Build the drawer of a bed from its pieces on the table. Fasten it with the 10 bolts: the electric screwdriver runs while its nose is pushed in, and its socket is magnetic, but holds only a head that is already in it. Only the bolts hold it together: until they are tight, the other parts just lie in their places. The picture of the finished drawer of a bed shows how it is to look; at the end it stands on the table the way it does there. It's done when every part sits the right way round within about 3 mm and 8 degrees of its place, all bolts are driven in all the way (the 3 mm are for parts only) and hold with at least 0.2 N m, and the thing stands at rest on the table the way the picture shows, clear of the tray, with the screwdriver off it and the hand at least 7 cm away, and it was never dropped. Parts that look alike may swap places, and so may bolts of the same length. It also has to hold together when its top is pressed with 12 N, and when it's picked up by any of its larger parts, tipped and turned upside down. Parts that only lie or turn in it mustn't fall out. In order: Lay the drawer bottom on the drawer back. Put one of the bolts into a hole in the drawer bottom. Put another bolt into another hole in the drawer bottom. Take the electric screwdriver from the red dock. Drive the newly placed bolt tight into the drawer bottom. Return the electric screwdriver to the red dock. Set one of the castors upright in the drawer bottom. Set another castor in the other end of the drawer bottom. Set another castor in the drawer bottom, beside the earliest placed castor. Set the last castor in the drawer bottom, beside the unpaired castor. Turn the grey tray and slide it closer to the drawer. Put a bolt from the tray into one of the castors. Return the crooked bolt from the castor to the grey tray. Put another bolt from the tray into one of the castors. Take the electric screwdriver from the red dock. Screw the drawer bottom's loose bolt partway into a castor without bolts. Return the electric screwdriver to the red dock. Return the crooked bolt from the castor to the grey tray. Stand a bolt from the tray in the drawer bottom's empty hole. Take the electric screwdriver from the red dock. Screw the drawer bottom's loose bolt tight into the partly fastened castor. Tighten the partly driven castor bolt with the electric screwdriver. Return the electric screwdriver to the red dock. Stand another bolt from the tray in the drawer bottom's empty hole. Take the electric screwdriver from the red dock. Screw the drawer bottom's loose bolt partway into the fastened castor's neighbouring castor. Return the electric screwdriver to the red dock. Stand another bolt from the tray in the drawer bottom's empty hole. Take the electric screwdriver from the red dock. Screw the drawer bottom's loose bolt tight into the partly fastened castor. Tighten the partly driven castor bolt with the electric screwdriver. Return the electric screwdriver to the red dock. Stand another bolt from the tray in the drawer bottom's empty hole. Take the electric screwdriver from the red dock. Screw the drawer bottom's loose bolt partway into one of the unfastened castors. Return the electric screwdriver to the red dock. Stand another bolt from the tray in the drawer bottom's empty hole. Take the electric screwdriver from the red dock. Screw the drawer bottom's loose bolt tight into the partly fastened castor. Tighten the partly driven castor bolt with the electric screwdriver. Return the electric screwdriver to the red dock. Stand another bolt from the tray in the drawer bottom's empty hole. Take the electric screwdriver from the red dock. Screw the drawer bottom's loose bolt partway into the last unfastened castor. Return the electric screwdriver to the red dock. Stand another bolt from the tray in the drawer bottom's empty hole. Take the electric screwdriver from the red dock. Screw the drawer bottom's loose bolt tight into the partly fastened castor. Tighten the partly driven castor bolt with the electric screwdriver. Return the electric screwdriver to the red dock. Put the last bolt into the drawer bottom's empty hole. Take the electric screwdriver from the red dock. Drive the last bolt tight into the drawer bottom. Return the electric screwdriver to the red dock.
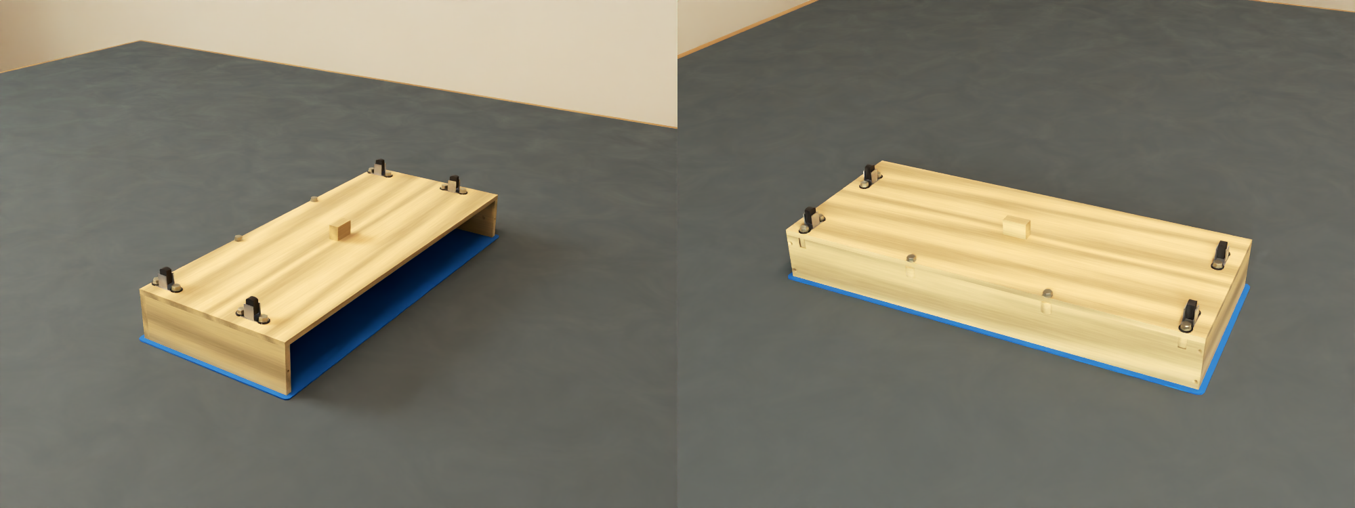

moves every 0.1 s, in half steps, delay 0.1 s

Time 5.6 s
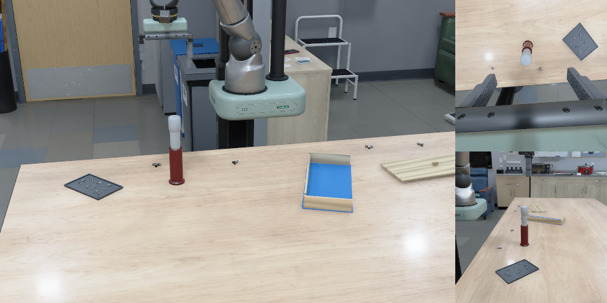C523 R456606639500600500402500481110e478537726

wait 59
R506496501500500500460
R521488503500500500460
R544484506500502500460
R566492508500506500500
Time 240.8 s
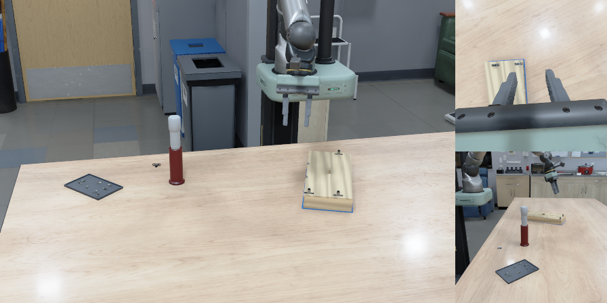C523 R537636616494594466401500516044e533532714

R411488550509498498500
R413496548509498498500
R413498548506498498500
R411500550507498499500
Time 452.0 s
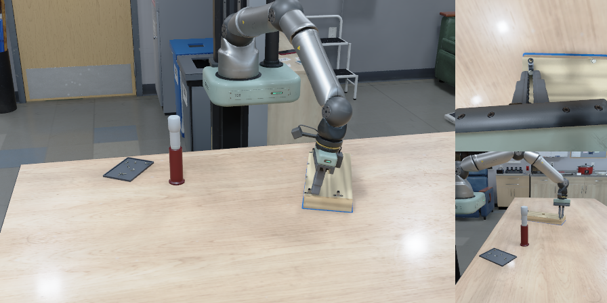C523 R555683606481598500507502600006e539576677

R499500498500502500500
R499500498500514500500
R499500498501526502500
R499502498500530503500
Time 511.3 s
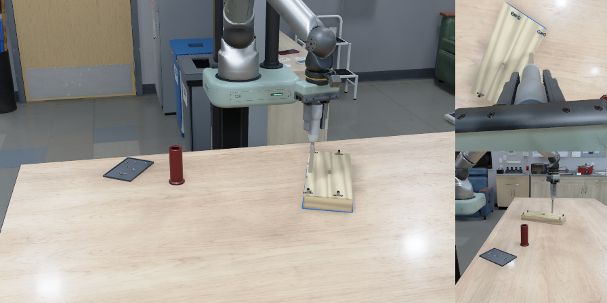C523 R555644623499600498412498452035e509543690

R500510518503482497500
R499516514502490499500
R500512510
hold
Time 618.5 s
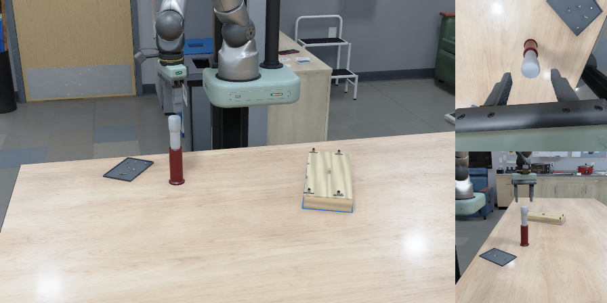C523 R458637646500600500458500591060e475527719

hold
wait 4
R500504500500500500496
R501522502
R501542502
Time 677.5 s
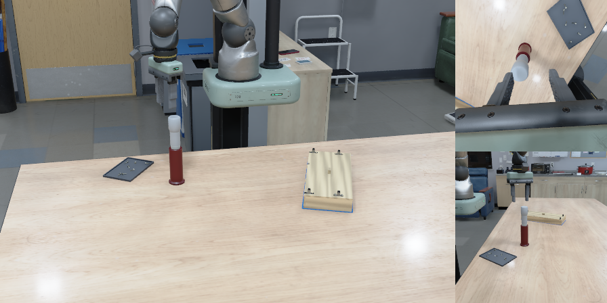C523 R452635650499600499435500576036e470526724

R479498515500464500500
R479498515500464500500
R477498513500466500500
R477498513500466500500
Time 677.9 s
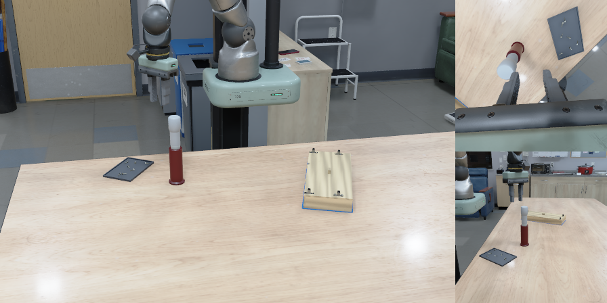C523 R447634653499600499417500555036e467526727

R476498515500464500500e478502518
R476498515500464500500
R479500515500464500500
R480502514500464500500
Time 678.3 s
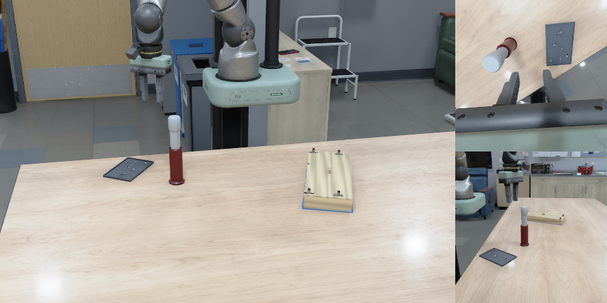C523 R442634656500600498405500530036e463527730

R477502513500466500500
R476504512500466500500
R479506512500464500500
R479508512500464500500
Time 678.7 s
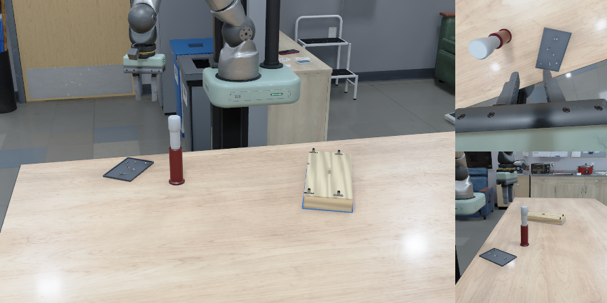C523 R437635659500600498400500503036e460528733

R479510512500464500500
R479512512500464500500e475512513
R482512510500464500500
R482514510500464500500
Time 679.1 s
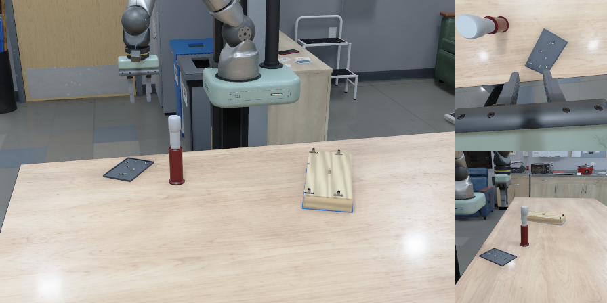C523 R432637661501600499403500475036e454530735

R484516508500466500500
R484518508500466500500
R488520507500464500500
R489520506500464500500
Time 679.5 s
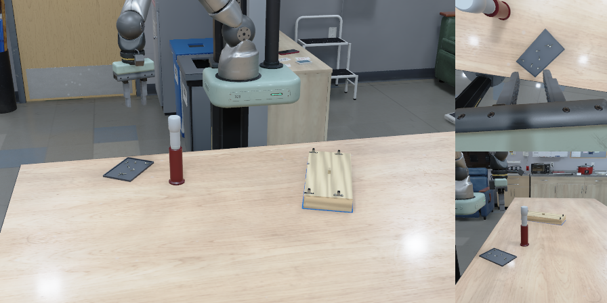C523 R429641663501600499413500450036e450533737

R488522505500464500500
R488522505500464500500
R490522503500464500500e475520508
R493520504500468500500
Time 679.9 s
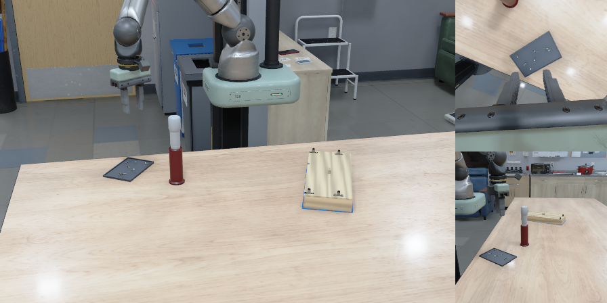C523 R427646664502600499431501428036e445537738

R496512501500482500500
hold
hold
hold
hold
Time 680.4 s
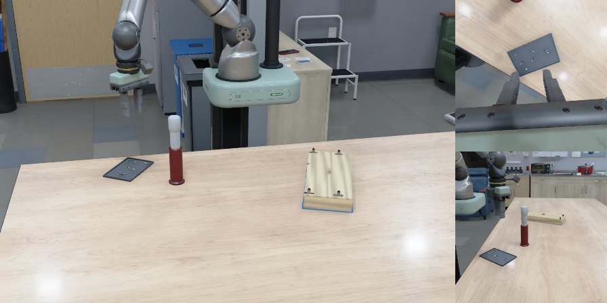C523 R426648664502600500437501422036e443539738

R498504501503494503500
R495512504506482511500
R495518504510472515500
R496518501512470518500
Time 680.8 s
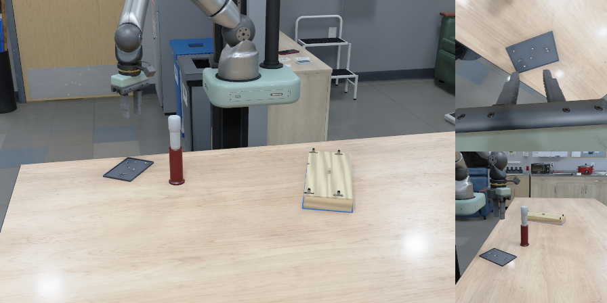C523 R425649665496600502444500417036e444539736

R497518500511470520500
R497516500508470519500
R496516501508470519500e510500481
R497516500508470519500
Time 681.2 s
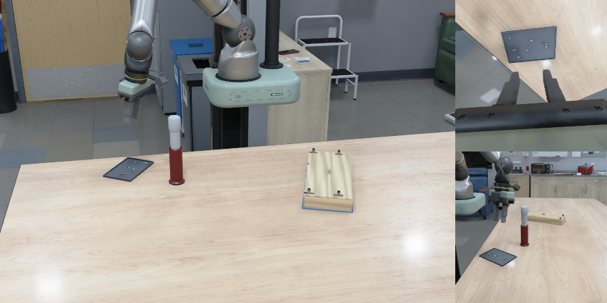C523 R424654665479597508468500405036e447539729

R499518498505472519500
R499518498504472520500
R497520500502470522500
R497520500502470522500
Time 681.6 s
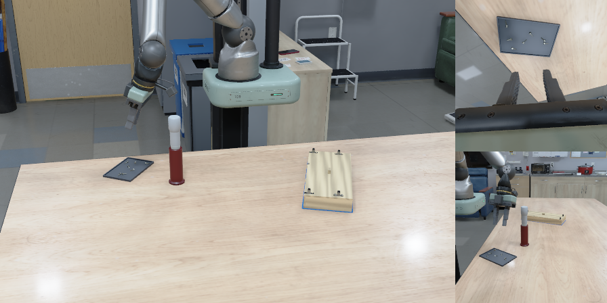C523 R424658664463593504490500401036e451538725

R500518500502472522500
R500518497499472521500
R499518498498470520500
R497518500498470520500e501506486
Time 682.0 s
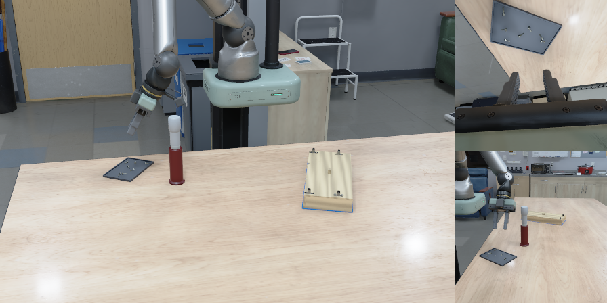C523 R424662664449586494512501401036e455538720

R500520500497470521500
R502520499494470521500
R502522499494474521500
R501524502492480525500
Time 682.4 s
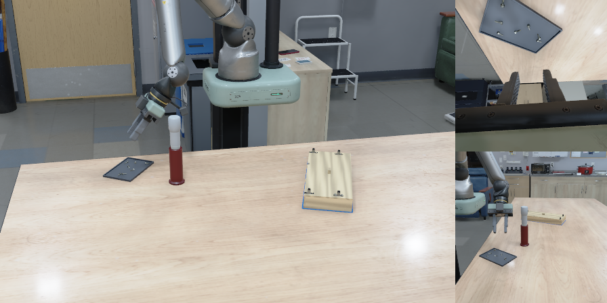C523 R424666664439576479533501406036e453541717

R503530500490488529500
R503532497487494531500
R502534499487498534500
R500534500487500534500e484588440
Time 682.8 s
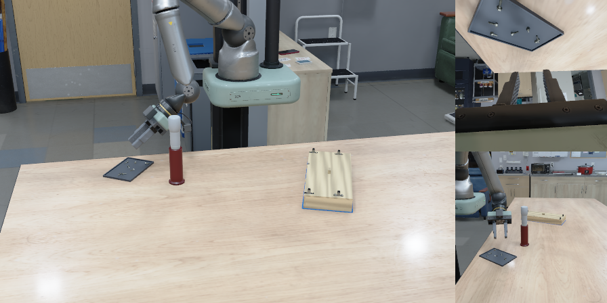C523 R424672664426561470538501408036e450550710

R502536499489500530500
R502542499490500526500
R502542499492500519500
R500536500495500509500
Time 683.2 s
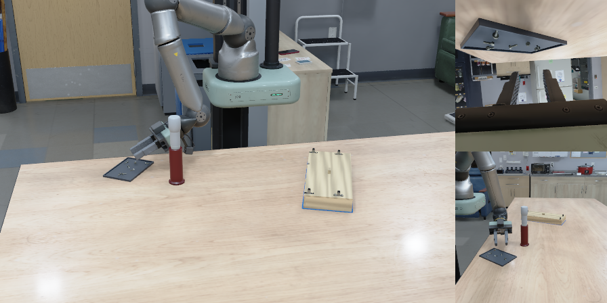C523 R424682663415540465538501408036e448573695

R498524501498500504500
R498512501
hold
hold
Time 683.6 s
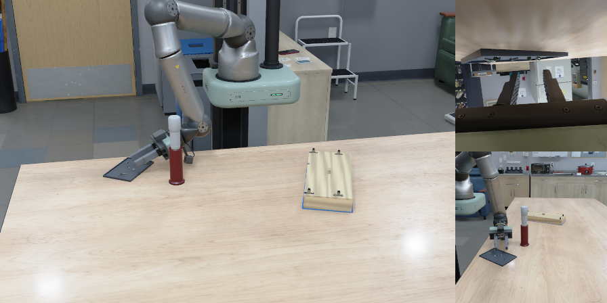C523 R424685664414538465538501408036e448577693

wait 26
R500500500500500500476
R499508498e491510502
R493518495
R490524498
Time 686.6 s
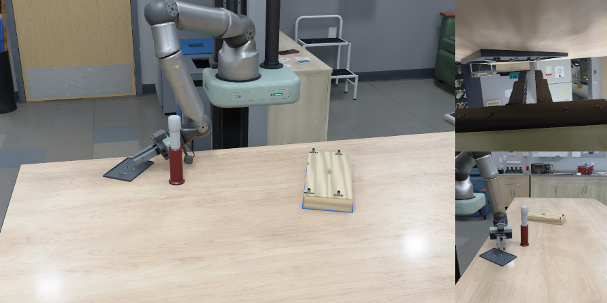C523 R424686663415538465538501408012e447579693

R494522499
R498516501
R501510502
R503506500
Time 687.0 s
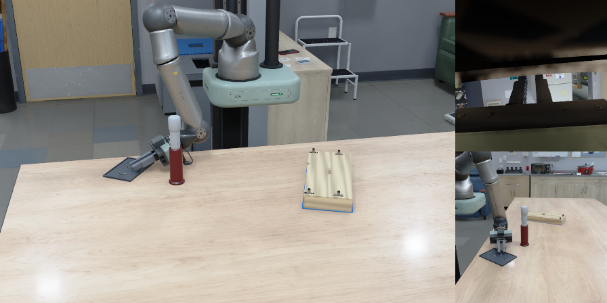C523 R423691663414538465538501408012e447583692

hold
R500502500
hold
hold
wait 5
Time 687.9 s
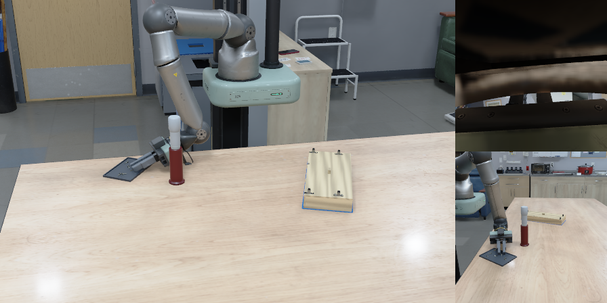C523 R423691663414538465538501408012e447583692

hold
R500502500500500500488
hold
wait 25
R500488503
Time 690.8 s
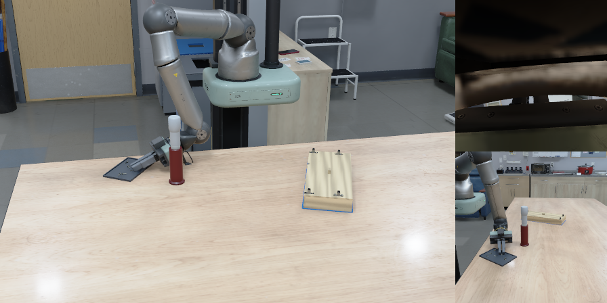C523 R423691663414537464539501408006e447583692

R500466503
R500442500500500497500e502438524
R499424498502498496500
R497410500502496493500
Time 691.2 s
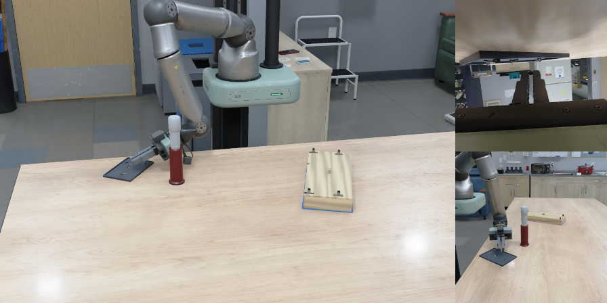C523 R423684663415538464539500408006e447575694

R500404500504494489500e520384559
R500402500505492488500
R500404500507492486500
R502404499509492485500e554386590
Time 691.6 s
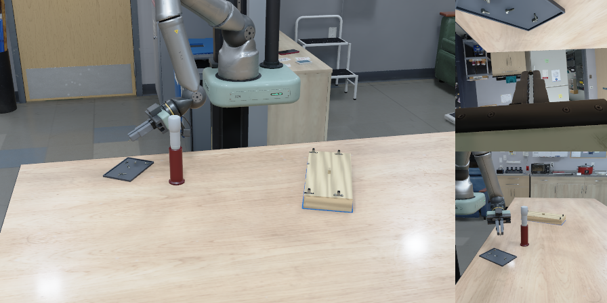C523 R423660663420547462544500410006e455544711

R503400497509490482500
R509400495509490482500
R517402489510490484500
R530410480510490484500
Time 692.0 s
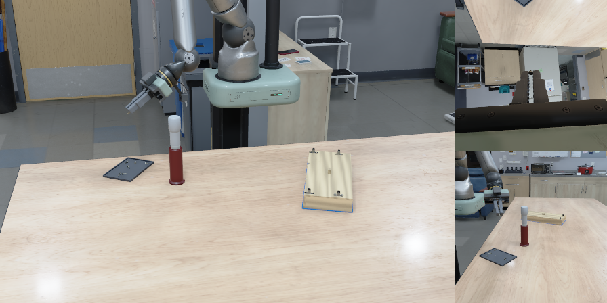C523 R424639662430559460550501413006e472523731

R545418473509492482500
R563436466509490482500
R576454460510490484500
R584472457511490485500
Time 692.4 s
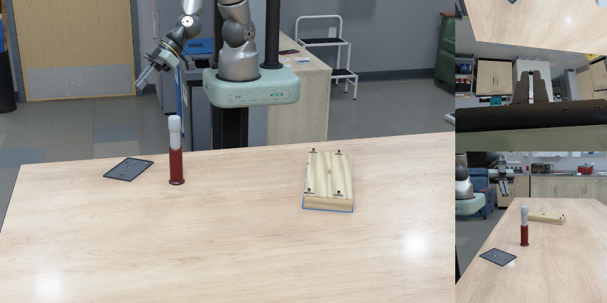C523 R436622656441570460556500417006e489515740

R588486456511490485500e509496498
R587494457512490483500
R583498460512490483500
R589500460511490485500
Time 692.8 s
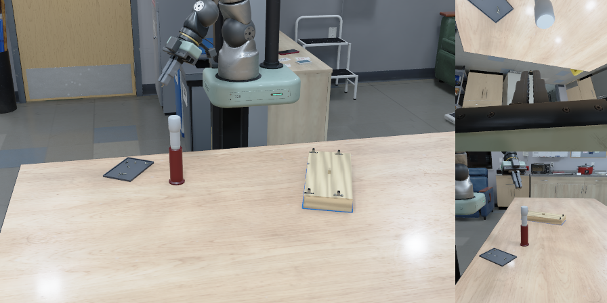C523 R455619647452579462563500422006e490515738

R590498465511490485500
R593500468513490484500
R595502471513490484500
R598502474513490487500
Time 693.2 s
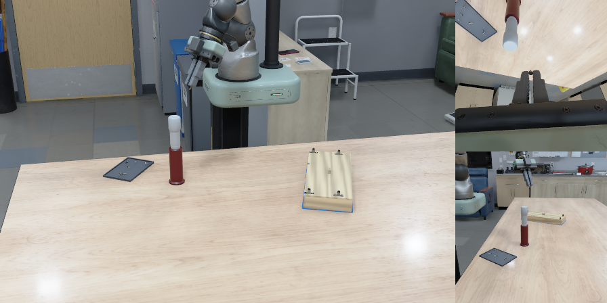C523 R476619639464587467568500427006e489517733

R599500478513490487500
R601500481514490486500e488516463
R599498485514490486500
R599498488513490487500
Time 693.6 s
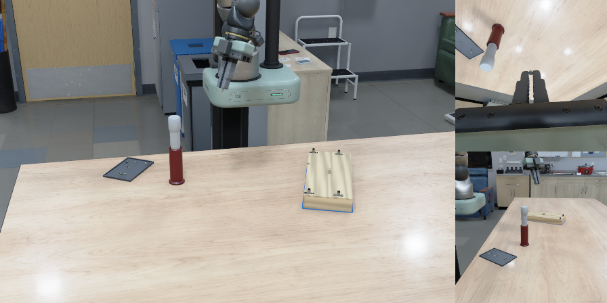C523 R498619635476594474574500433006e487520725

R600500490513490487500
R599502491514492486500
R599504491515490487500
R596510491514490489500
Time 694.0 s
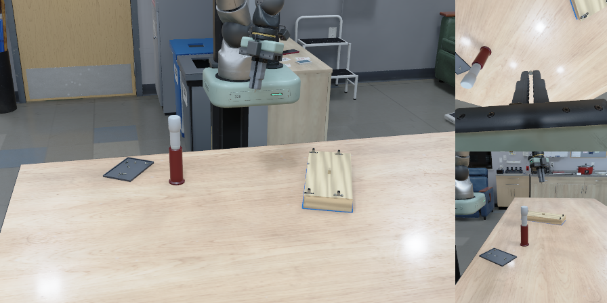C523 R520619633487598483578500438006e489525714

R595520489514490489500e506540438
R589534489514490489500
R582550489515490487500
R572564493515490487500
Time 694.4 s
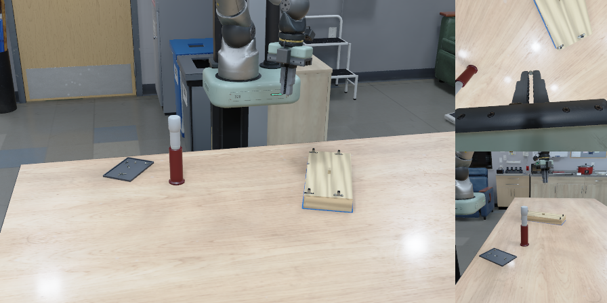C523 R541625631496600494583500444006e491535700

R559578496515490490500
R543588498515492490500
R527594498515492490500
R512596498511492491500
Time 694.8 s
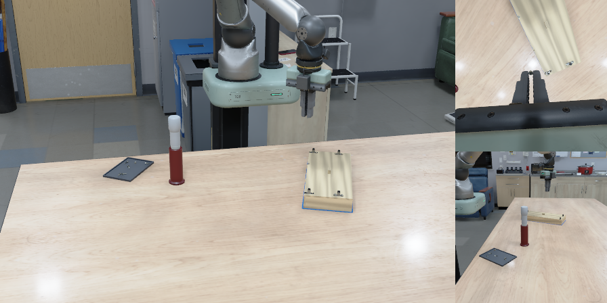C523 R553643630504600506587500450006e494549686

R503600500508494494500
R500592500506496495500
R499580498e497554471
R499562498502498499500
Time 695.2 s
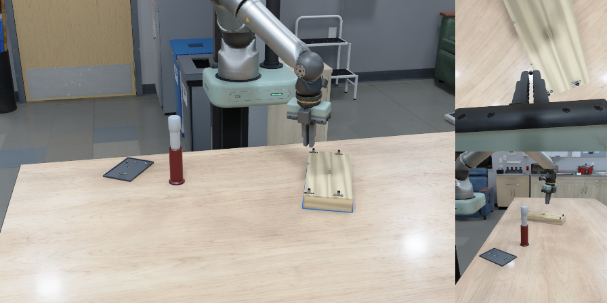C523 R553664630508599513589499454006e493562678

R500542500
R500524500
R498510501
hold
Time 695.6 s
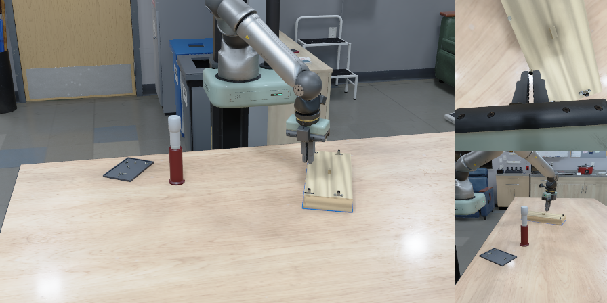C523 R553672630508599513589499455006e493566677

hold
hold
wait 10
R499506498
R498518494
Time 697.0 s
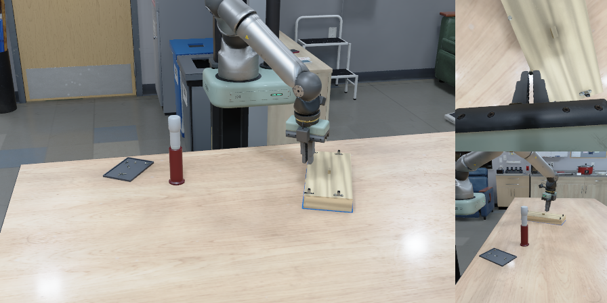C523 R553672630508599513589499455006e493566677

R497528490
R497530490
R498526491
R499522496
